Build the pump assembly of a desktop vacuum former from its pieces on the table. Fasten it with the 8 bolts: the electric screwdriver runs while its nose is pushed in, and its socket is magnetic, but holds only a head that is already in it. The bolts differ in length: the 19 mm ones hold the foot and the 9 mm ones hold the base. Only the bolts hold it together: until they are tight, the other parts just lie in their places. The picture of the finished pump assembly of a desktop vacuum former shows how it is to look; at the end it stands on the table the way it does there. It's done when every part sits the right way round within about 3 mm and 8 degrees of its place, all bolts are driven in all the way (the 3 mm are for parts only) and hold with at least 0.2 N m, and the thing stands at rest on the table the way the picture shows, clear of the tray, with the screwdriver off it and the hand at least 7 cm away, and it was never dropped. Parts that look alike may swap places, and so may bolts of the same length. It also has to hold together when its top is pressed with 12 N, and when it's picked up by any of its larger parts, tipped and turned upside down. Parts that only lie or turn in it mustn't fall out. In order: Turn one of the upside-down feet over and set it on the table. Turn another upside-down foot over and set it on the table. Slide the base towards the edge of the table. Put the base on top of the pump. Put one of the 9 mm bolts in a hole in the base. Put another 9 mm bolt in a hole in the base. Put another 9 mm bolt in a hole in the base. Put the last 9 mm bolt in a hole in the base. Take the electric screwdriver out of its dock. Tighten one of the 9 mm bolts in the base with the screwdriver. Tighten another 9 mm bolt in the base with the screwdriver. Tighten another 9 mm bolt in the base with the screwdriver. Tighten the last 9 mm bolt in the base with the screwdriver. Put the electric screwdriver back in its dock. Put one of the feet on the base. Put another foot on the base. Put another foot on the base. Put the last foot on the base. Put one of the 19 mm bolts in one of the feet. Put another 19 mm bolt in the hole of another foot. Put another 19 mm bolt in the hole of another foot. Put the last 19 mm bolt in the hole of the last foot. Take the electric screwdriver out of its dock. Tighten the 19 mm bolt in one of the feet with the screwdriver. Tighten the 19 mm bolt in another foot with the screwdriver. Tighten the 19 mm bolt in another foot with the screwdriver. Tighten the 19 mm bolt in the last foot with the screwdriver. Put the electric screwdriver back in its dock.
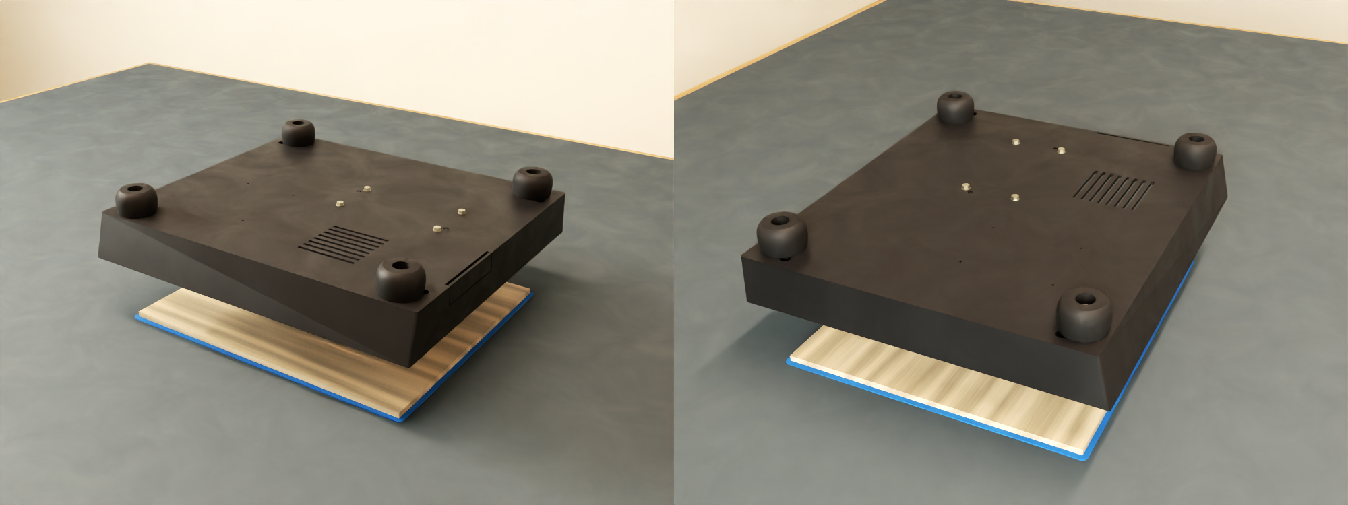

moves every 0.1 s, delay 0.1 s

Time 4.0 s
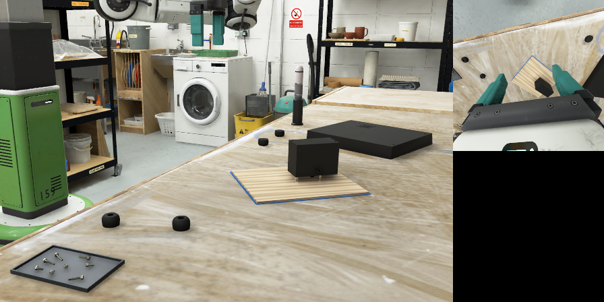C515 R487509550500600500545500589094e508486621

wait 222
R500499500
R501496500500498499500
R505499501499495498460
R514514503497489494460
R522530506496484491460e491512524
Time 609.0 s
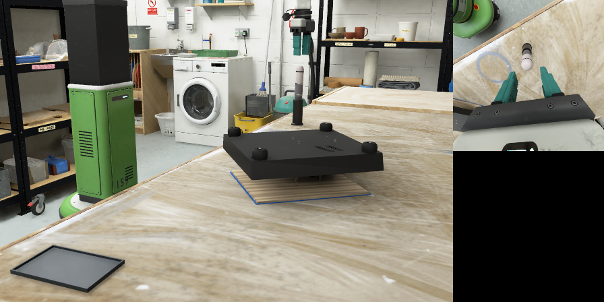C515 R569523705501600500567499575048e489446719

R494518500500501500500
R496517501
R498511500
hold
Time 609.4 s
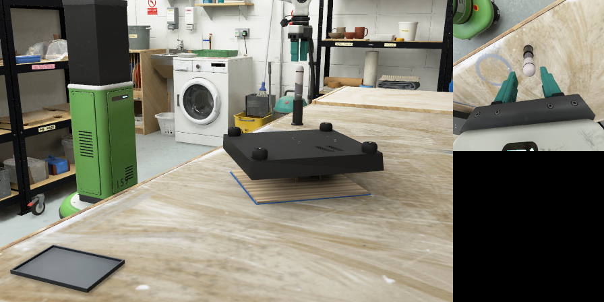C515 R567530706500600500567500574048e488450718

R500500500
hold
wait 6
R500502499
R502508499
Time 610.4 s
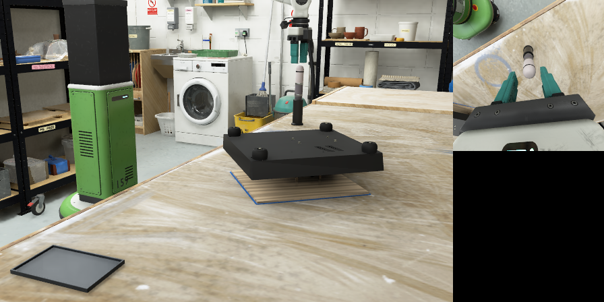C515 R567531706501600500567499574048e488450718

R503517498
R502530498e508515497
R501538499
R500538500
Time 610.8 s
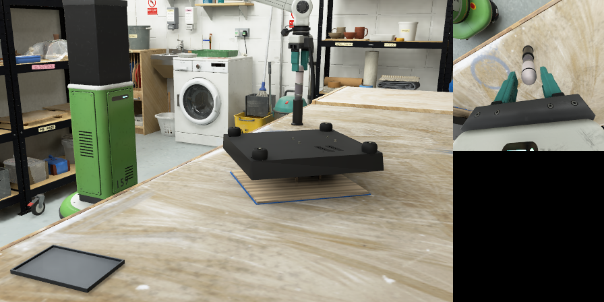C515 R568540705500600500567500574048e490454718

R500532500500500500500
R499523500
R500513500
R500505500
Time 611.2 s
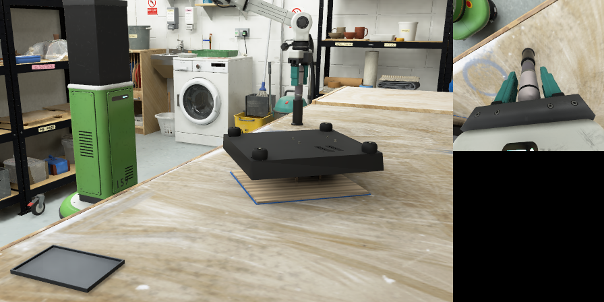C515 R568553705500600500567500574048e492463716

hold
hold
R499500500500500500460
R499500500500500500460
R500500500500500500460
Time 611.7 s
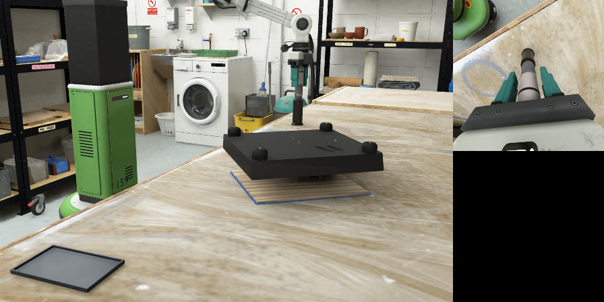C515 R568553705500600500567500574048e492464715

R500499500500500500460
R500499500500500500462
hold
hold
